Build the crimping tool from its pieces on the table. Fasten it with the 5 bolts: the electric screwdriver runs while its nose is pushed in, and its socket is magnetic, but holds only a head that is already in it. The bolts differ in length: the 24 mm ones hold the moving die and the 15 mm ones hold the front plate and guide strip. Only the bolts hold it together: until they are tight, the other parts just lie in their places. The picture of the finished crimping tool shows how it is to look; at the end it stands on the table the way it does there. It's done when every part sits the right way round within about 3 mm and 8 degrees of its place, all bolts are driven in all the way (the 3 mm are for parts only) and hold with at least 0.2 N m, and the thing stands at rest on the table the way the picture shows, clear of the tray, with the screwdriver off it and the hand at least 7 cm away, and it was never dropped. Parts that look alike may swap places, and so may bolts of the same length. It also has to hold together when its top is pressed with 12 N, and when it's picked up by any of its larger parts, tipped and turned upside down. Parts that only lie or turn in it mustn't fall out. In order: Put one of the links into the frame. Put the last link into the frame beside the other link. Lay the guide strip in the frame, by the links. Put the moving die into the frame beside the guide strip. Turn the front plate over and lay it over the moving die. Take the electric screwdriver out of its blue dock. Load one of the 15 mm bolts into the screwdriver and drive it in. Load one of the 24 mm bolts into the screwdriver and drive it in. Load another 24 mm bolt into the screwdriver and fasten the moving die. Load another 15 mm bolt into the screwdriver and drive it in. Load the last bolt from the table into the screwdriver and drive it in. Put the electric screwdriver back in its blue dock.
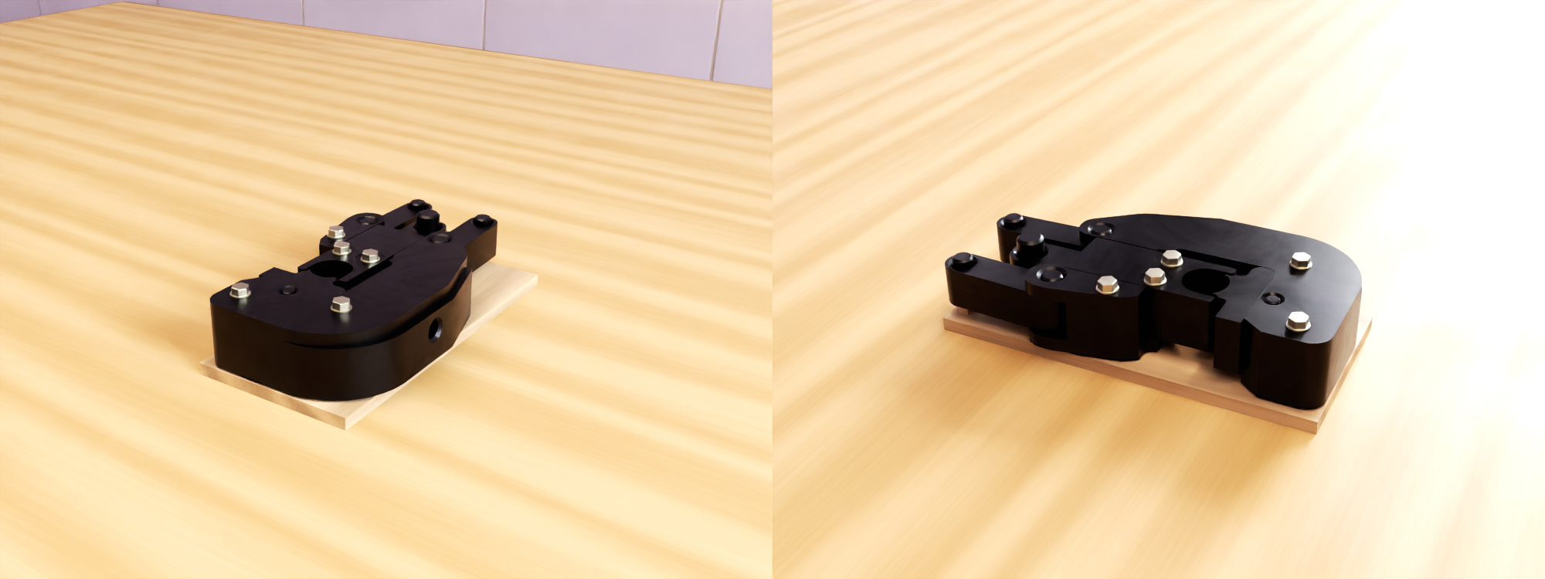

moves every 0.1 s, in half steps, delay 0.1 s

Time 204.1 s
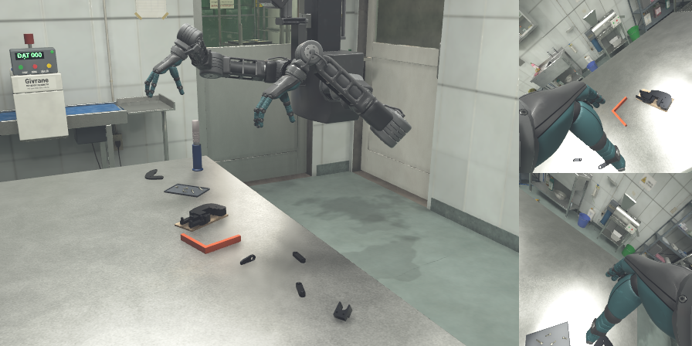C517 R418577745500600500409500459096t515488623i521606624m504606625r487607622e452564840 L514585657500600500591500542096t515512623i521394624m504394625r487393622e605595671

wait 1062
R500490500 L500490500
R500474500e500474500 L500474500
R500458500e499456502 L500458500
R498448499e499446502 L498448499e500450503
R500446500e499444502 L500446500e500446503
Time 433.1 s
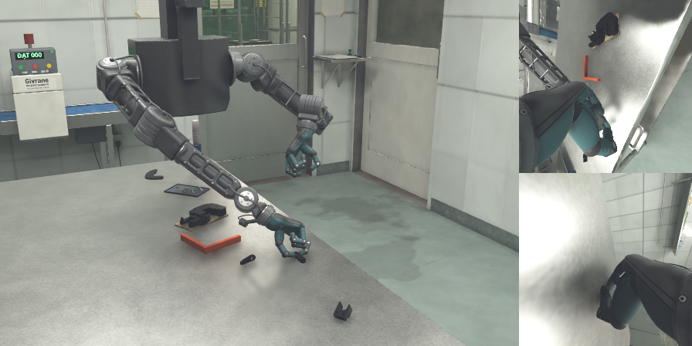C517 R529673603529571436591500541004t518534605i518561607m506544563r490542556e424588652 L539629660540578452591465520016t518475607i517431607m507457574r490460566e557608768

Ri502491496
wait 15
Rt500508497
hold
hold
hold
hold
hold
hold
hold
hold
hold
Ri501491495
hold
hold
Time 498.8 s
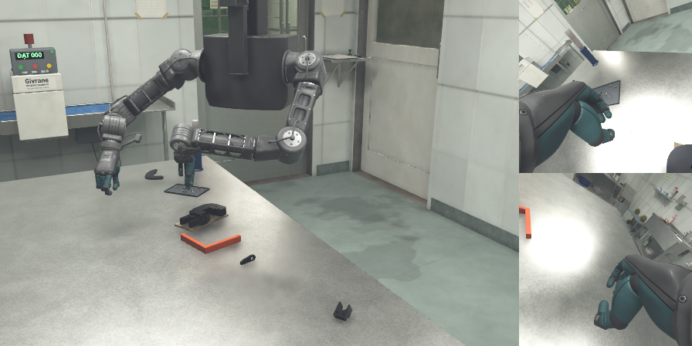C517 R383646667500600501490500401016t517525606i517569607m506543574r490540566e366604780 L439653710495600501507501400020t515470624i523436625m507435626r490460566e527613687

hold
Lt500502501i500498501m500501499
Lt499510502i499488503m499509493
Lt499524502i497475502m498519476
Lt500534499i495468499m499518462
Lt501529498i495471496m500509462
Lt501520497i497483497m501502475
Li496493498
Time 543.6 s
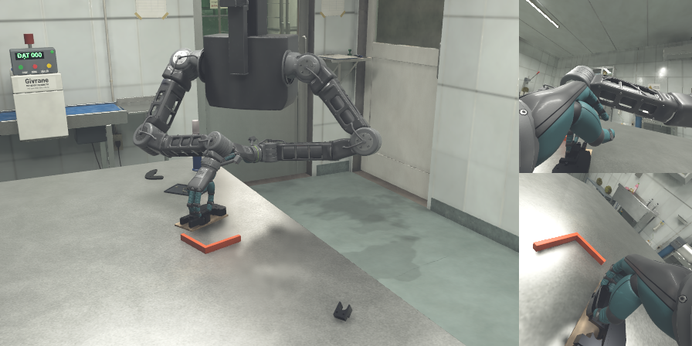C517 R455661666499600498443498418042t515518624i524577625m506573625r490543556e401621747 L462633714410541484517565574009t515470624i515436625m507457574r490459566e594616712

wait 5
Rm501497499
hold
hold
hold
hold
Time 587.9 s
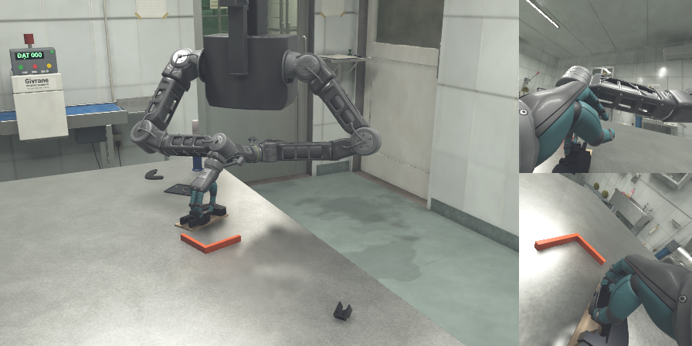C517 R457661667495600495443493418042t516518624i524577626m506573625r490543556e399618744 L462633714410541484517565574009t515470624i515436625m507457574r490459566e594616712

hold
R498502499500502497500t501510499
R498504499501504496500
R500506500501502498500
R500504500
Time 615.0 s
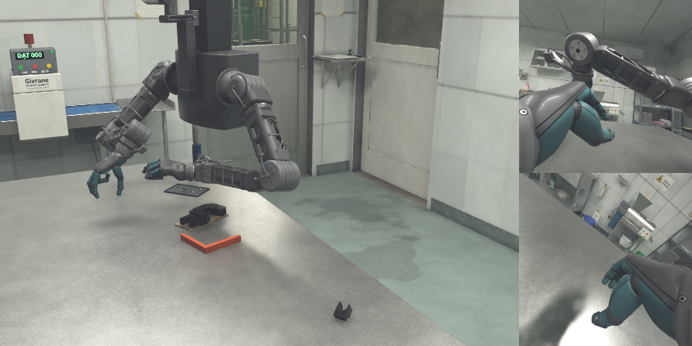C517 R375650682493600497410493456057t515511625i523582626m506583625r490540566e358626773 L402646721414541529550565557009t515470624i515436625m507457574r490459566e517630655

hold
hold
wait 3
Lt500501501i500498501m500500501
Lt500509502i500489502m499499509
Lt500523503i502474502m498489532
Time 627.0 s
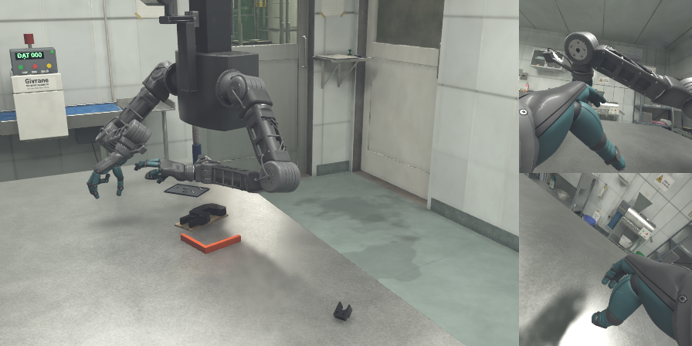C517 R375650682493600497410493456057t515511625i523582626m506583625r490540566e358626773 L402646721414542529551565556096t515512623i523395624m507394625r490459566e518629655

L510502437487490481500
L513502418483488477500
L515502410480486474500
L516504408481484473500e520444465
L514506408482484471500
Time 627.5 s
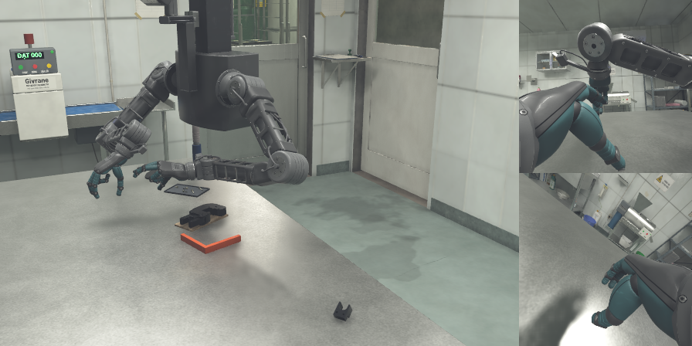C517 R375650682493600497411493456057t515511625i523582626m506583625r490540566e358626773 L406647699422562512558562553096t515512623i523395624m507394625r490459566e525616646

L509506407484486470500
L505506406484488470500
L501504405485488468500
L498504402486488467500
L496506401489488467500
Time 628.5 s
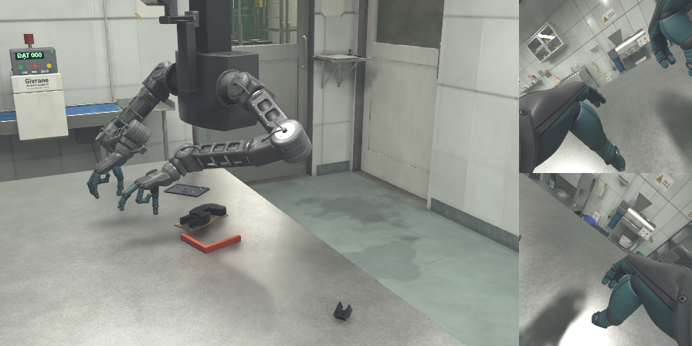C517 R375650682493600497411493456057t515511625i523582626m506583625r490540566e358626773 L407653648470594484578534553096t515512623i523395624m507394625r490459566e524596635

L440488435511510470500
L426474448514514472500
L421466463516516479500
L436470476513514485500
L459480486508510491500
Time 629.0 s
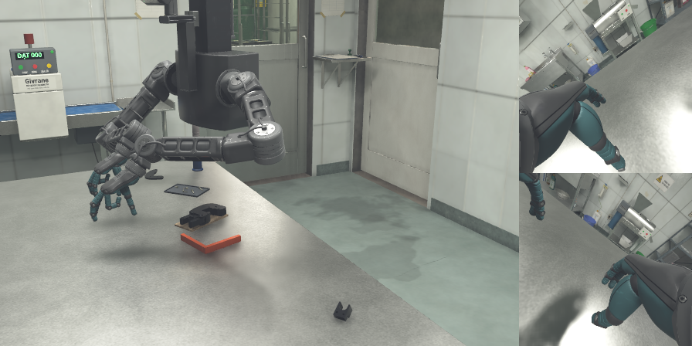C517 R375650682493600497410493456057t515511625i523582626m506583625r490540566e358626773 L391648632496600496588506547096t515512623i523395624m507394625r490459566e505596629

L483490495504504495500
L496498499
hold
hold
hold
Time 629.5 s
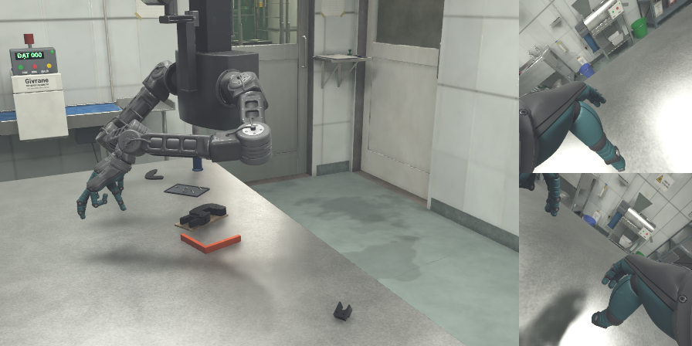C517 R375650682493600497411493456057t515511625i523582626m506583625r490540566e358626773 L386645630500600500590500543096t515512623i523395624m507394625r490459566e498595628

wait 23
L503500497
L514504483504494498500e511490496
L527508466505486497500
L545514446508476494500
L558518431511472494500
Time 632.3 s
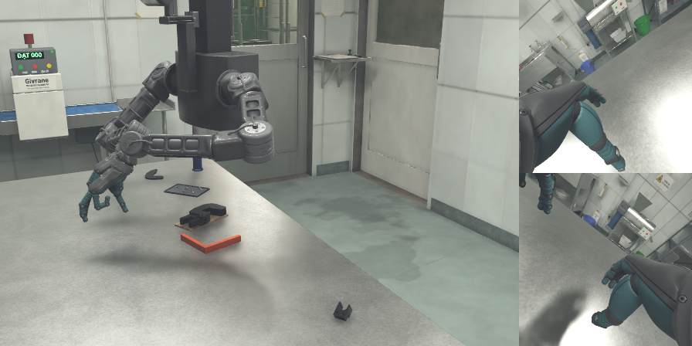C517 R375650682493600497410493456057t515511625i523582626m506583625r490540566e358626773 L389646626501600502588498548096t515512623i523395624m507394625r490459566e501594628

L564520423512470492500
L569518424512468492500
L570516426511468494500
L573518428508468494500
L576516431508470494500e536478505
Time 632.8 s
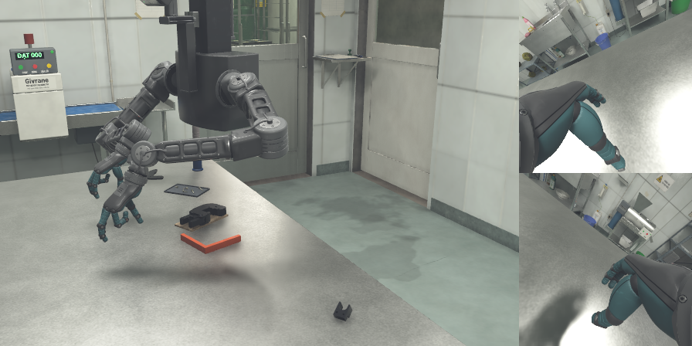C517 R375650682493600497411493456057t515511625i523582626m506583625r490540566e358626773 L406651607506599514570486570096t515512623i523395624m507394625r490459566e511591629

L578512432508470494500
L581508435505470494500
L584506440505470494500
L586500445505470494500
L588496444504470495500
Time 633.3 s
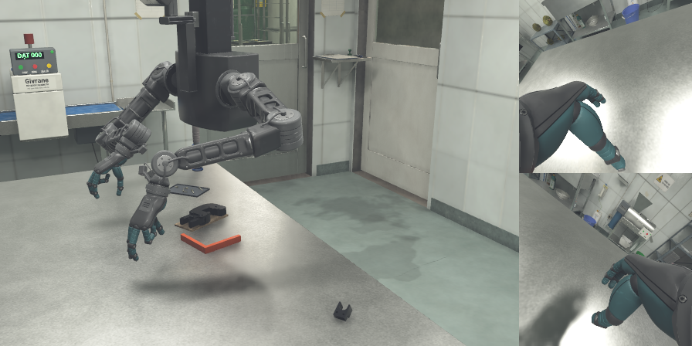C517 R375650682493600497411493456057t515511625i523582626m506583625r490540566e358626773 L428654589506597523547477586096t515512623i523395624m507394625r490459566e521586631

L590494446502472494500
L590496446501472496500
L590500451501472496500
L592502456501472496500
L592500456501472496500
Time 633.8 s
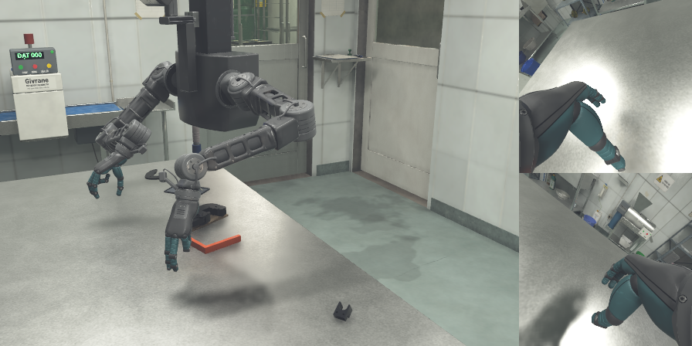C517 R375650682493600497411493456057t515511625i523582626m506583625r490540566e358626773 L452653575503596526521474594096t515512623i523395624m507394625r490459566e531580634

L589498456498472496500
L589500459498472496500
L591502460498474496500
L594502460495474496500
L594502460495474496500
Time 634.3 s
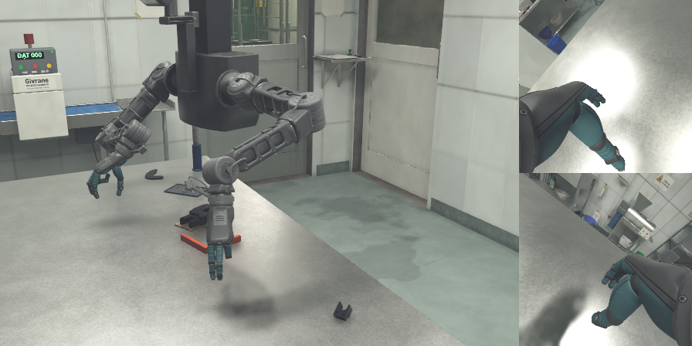C517 R375650682493600497410493456057t515511625i523582626m506583625r490540566e358626773 L477654563499596526494474596096t515512623i523395624m507394625r490459566e537575638

L595504464495474496500
L598504466495474496500
L597504471494474498500
L597502474493474496500
L597502474491474495500
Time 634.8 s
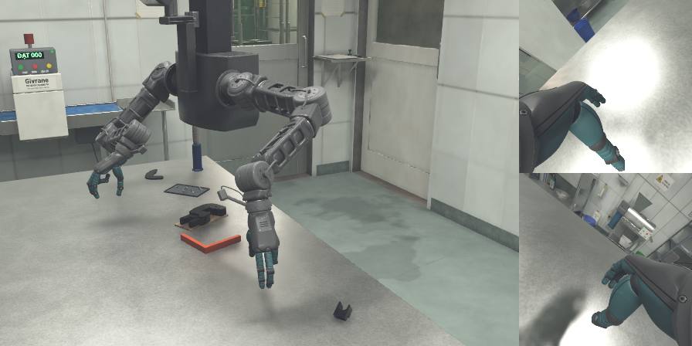C517 R375650682493600497410493456057t515511625i523582626m506583625r490540566e358626773 L503654553496598522470478593096t515512623i523395624m507394625r490459566e541572640

L596502472490474496500
L596500472490474496500
L596498472490476496500
L592502474490476496500
L584506477490478496500
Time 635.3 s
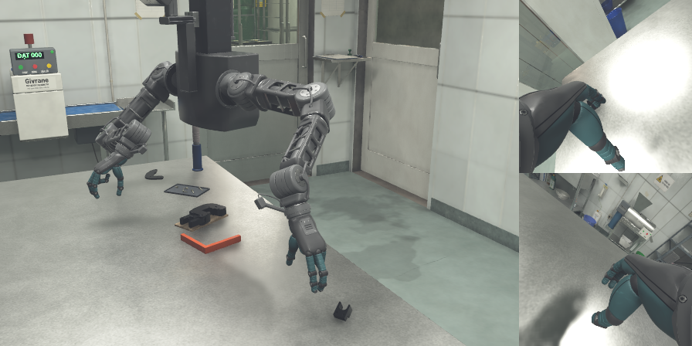C517 R375650682493600497410493456057t515511625i523582626m506583625r490540566e358626773 L530655544495599512448487584096t515512623i523395624m507394625r490459566e542570642

L566504486491484498500
L545500491494490498500
L525500495498494499500
hold
hold
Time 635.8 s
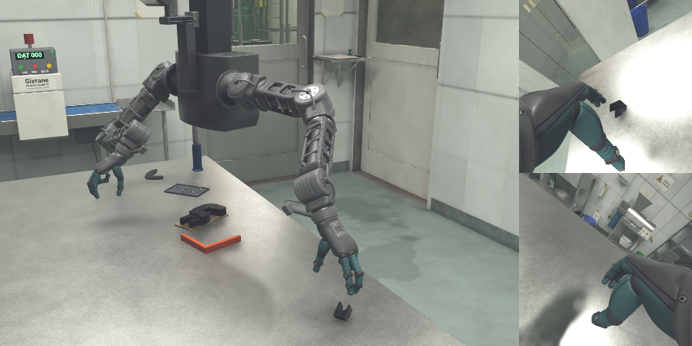C517 R375650682493600497410493456057t515511625i523582626m506583625r490540566e358626773 L545655540495600506436493577096t515512623i523395624m507394625r490459566e542571641

hold
hold
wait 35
L500502494
L497504479
L495512469
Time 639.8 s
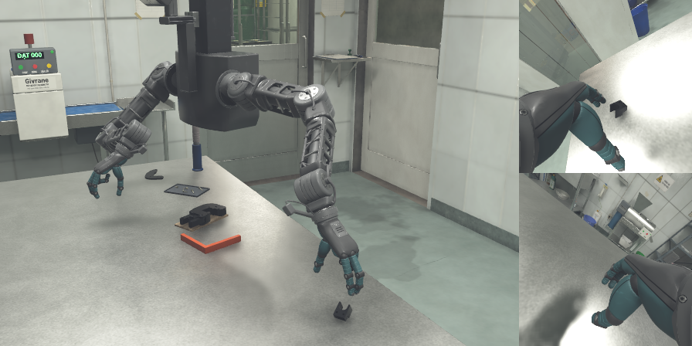C517 R375650682493600497410493456057t515511625i523582626m506583625r490540566e358626773 L545656540495600506436493577096t515512623i523395624m507394625r490459566e541572641

L495524472
L496532480498500499500
L498530490
L500528497
L502526501
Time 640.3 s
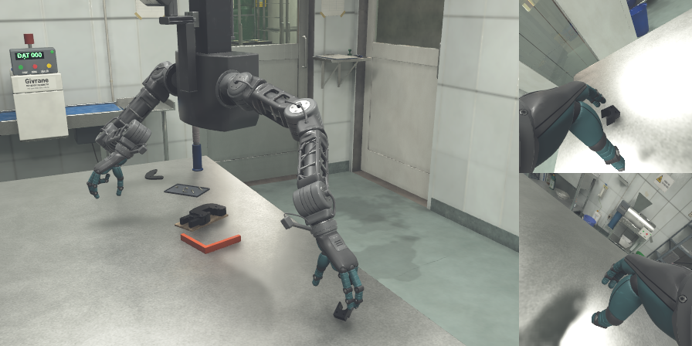C517 R375650682493600497410493456057t515511625i523582626m506583625r490540566e358626773 L544662534495600506436493577096t515512623i523395624m507394625r490459566e534581637

L500526503
L502524501e487506494
L500518500
hold
hold
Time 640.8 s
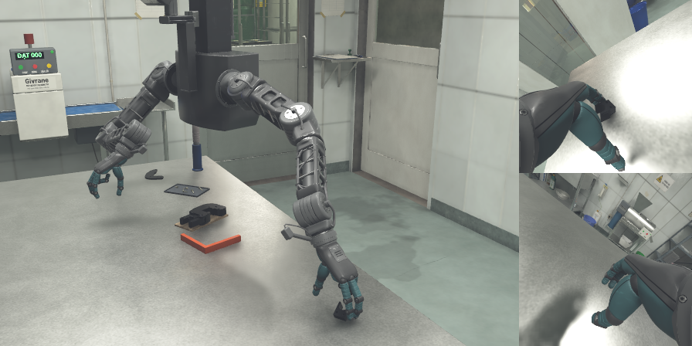C517 R375650682493600497411493456057t515511625i523582626m506583625r490540566e358626773 L544668534496600505436493577096t515512623i523395624m507394625r490459566e531584635

L500500500
hold
hold
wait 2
L502504501
hold
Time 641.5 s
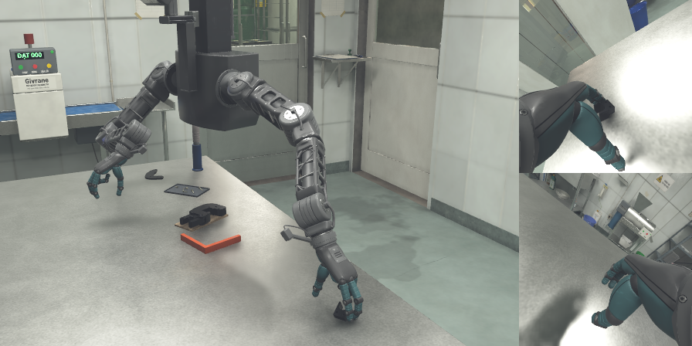C517 R375650682493600497410493456057t515511625i523582626m506583625r490540566e358626773 L544668534496600505436493577096t515512623i523395624m507394625r490459566e531584635

L500504500
L499502502m500500501
L492502506
L484502512
L477502517
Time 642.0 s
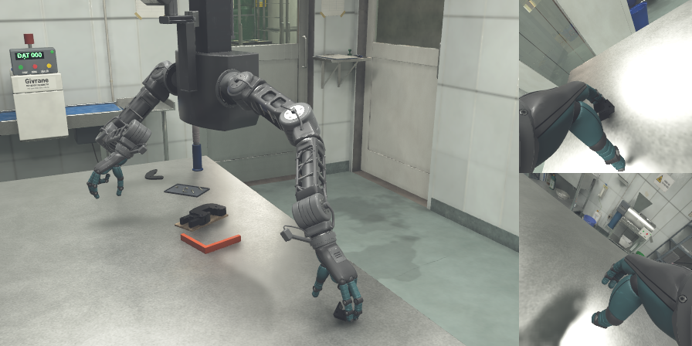C517 R375650682493600497410493456057t515511625i523582626m506583625r490540566e358626773 L544669534496600505436494577096t515512623i523394624m506392625r490459566e531584636

L472502520i500501501
L465502525
L461502530i501502501m500502500
L460504531
L458502530
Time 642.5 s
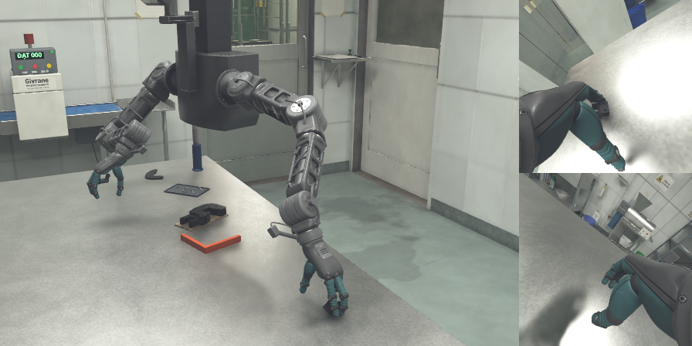C517 R375650682493600497410493456057t515511625i523582626m506583625r490540566e358626773 L536669540496600505436494577096t515512623i524394624m506393625r490459566e537578638

L457502528i500501500
L458502527m500503501
L459502528i499499500m500504501
L460502531
L458502530
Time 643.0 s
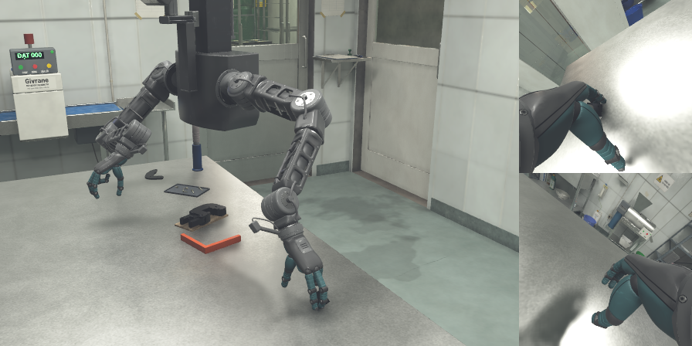C517 R375650682493600497410493456057t515511625i523582626m506583625r490540566e358626773 L525669548496600504436494577096t515512623i524395624m506392625r490459566e540575640

L459502528m500504501
L459502528
L460504531
L460504531
L458504530
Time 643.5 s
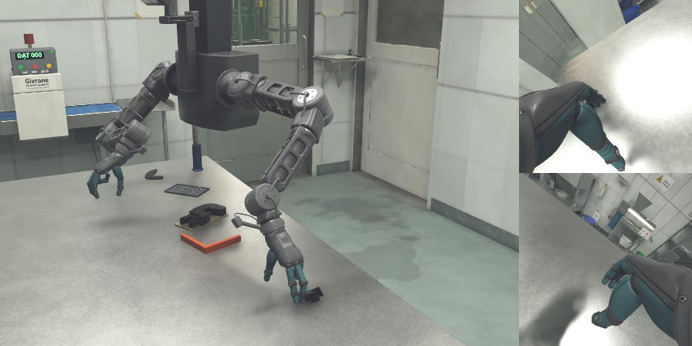C517 R375650682493600497410493456057t515511625i523582626m506583625r490540566e358626773 L513669556496600504436494577096t515512623i523394624m506394625r490459566e541573641

L458502530m500503500
L458502530
L459502528
L459502528
L459504528m500501500
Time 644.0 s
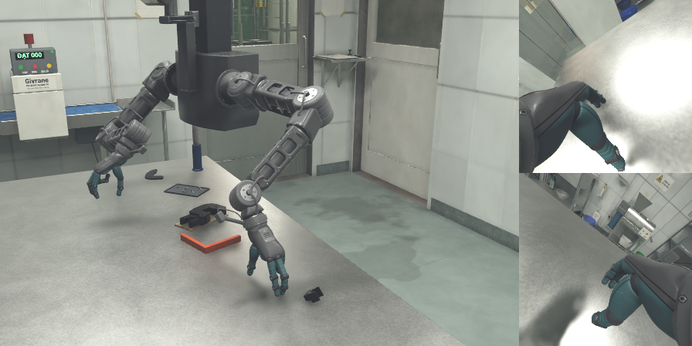C517 R375650682493600497410493456057t515511625i523582626m506583625r490540566e358626773 L503669564496600504436494577096t515512623i523394624m506395625r490459566e541573641

L459502528
L459502528m500501501
L462502525
L469502521m500501501
L476502516
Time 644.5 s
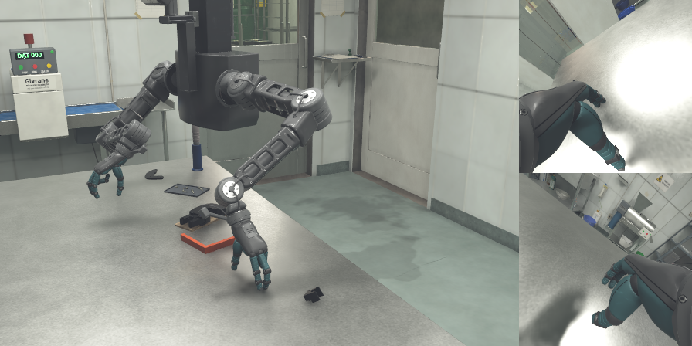C517 R375650682493600497410493456057t515511625i523582626m506583625r490540566e358626773 L492669572496600504436494577096t515512623i523394624m506393625r490459566e539575639

L486502509
hold
hold
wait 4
L502496501
L503482500
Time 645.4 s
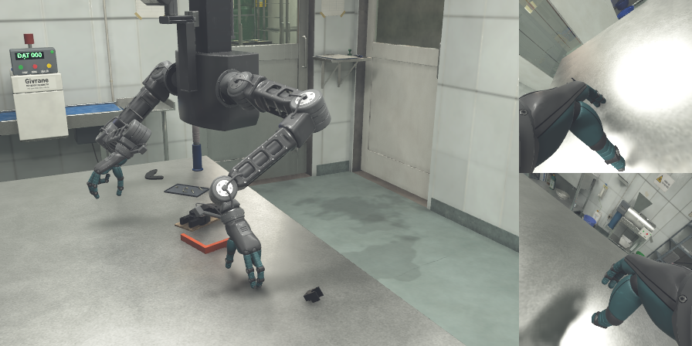C517 R375650682493600497410493456057t515511625i523582626m506583625r490540566e358626773 L489669573496600505436494577096t515512623i523394624m506393625r490459566e539575639

L504470498m500501500
L505466497m500499499
L504466498
L503464500
L509466508m500499500
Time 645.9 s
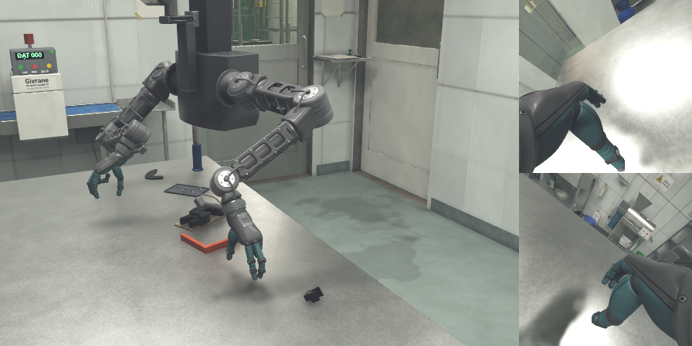C517 R375650682493600497410493456057t515511625i523582626m506583625r490540566e358626773 L490661573496600505436494577096t515512623i523394624m506394625r490459566e541572641

L525466520502500501500
L531474525
L530482523
L517490517502500501500
hold
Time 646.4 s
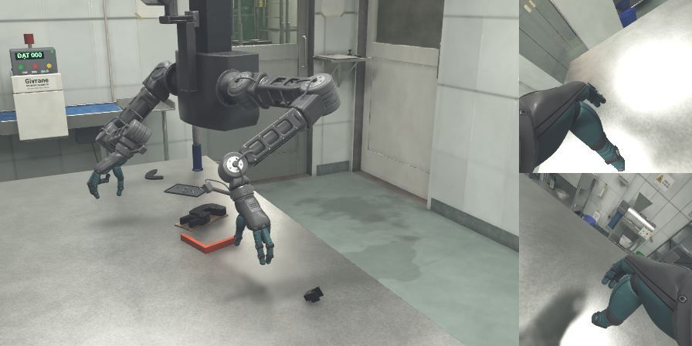C517 R375650682493600497411493456057t515511625i523582626m506583625r490540566e358626773 L496654578495600505437493577096t515512623i523395624m506393625r490459566e547564646

hold
hold
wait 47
B500500502
B499500506
B499500512
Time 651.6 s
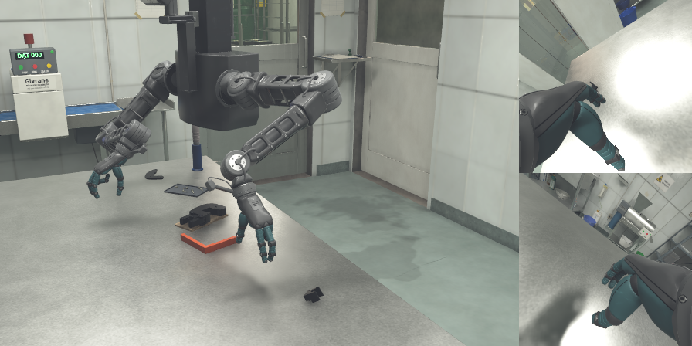C517 R375650682493600497411493456057t515511625i523582626m506583625r490540566e358626772 L497653579495600506436492577096t515512623i523395624m506393625r490459566e548563647

B499500518
B498501524
B497501530
B497501536
B497501541
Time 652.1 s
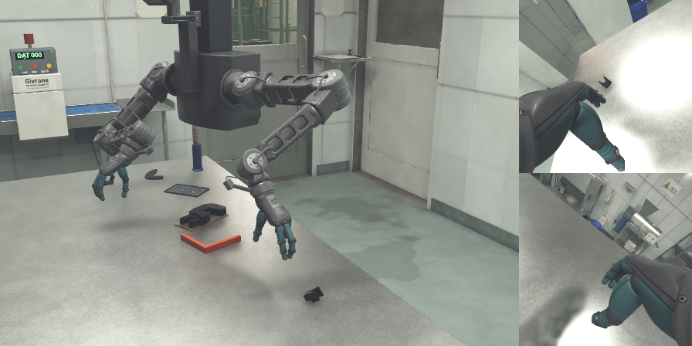C517 R382650676494600497414493449057t515511625i523582626m506583625r490540566e358626766 L511653582494600505431492572096t515512623i523395624m506393625r490459566e557563654

B496501546
B495502551
B495503556
L503500500 B495503560
B494504564
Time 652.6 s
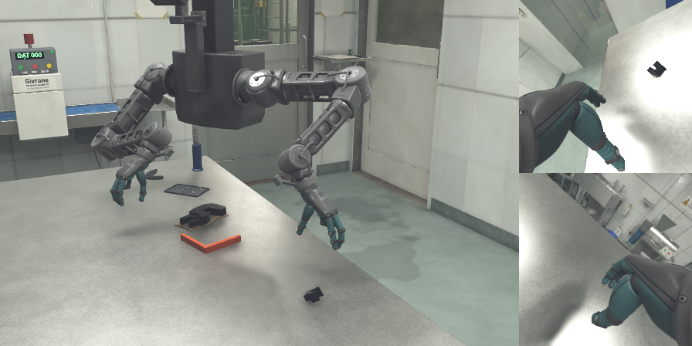C517 R403650663494600496426493433057t515511625i523582626m506583625r490540566e363626744 L549653598493600504418492556096t515512623i523395624m506393625r490459566e581563680

B493504568
B493505572
B494506575
B493506578
B493507580
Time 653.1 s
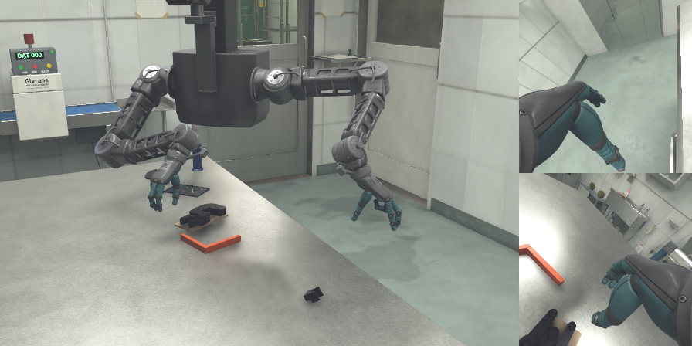C517 R432650654496600494445493417057t515511625i523582626m506583625r490540566e372626724 L590653625492600502407492535096t515512623i523395624m506393625r490459566e599563709

B494508581
B494508583
B494509584
B495509585
B495510585
